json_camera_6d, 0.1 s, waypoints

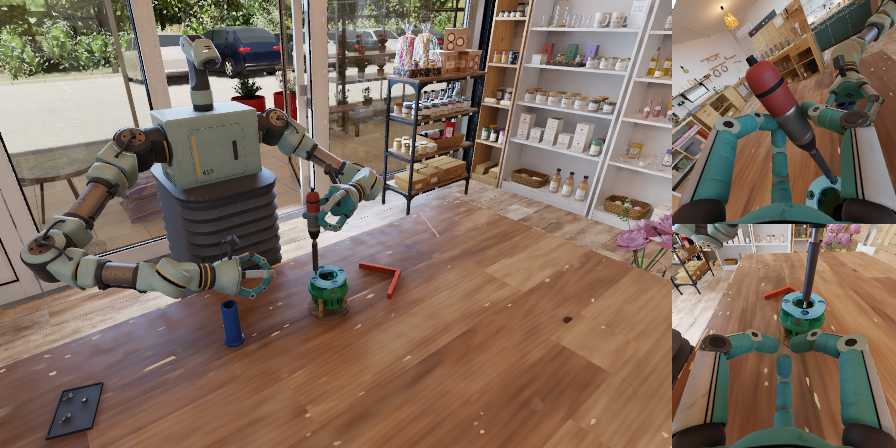R -162 124 999, 82 3 57, 33 79 -51, 14, tips 0 -15 133, 13 8 133, -13 8 133. L -44 -16 950, -55 40 -73, -83 -24 50, 22, tips 0 29 146, 7 -12 140, -7 -12 140. Base. Camera 1460, -1 -89 -46
{"right": {"position": [-0.162, 0.124, 0.999], "rotation": [0.469, -0.608, -0.641, 0.326, 0.794, -0.514], "gripper": 0.014, "thumb": [0.000, -0.015, 0.133], "index": [0.013, 0.008, 0.133], "middle": [-0.013, 0.008, 0.133]}, "left": {"position": [-0.044, -0.016, 0.950], "rotation": [-0.031, -0.883, -0.468, -0.831, -0.237, 0.503], "gripper": 0.022, "thumb": [0.000, 0.029, 0.146], "index": [0.007, -0.012, 0.140], "middle": [-0.007, -0.012, 0.140]}, "base": [0.000, 0.000, 0.000]}

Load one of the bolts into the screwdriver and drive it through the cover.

{"right": {"position": [-0.162, 0.124, 0.999], "rotation": [0.469, -0.608, -0.641, 0.326, 0.794, -0.514], "gripper": 0.013, "thumb": [0.000, -0.015, 0.133], "index": [0.013, 0.007, 0.133], "middle": [-0.013, 0.007, 0.133]}, "left": {"position": [-0.047, -0.004, 0.955], "rotation": [-0.028, -0.884, -0.466, -0.828, -0.241, 0.507], "gripper": 0.007, "thumb": [0.000, 0.001, 0.133], "index": [-0.005, 0.003, 0.130], "middle": [0.006, 0.003, 0.129]}, "base": [0.000, 0.000, 0.000]}
